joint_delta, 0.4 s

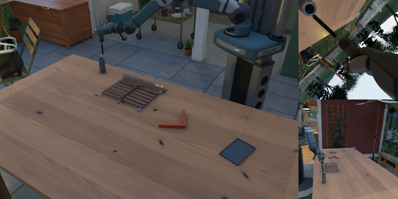R joints 45 68 64 -39 -91, 637 -622 284, 14 -99 -4, 99 14 -6, 0, tips 35 64 102, 20 38 67, 6 36 69. Torso joints 711. Base. Camera 1239 1015 880, -43 -71 -55, -85 52 -1

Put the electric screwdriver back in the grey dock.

R492553437513500500t500502499i500507490m499508489 B500500500
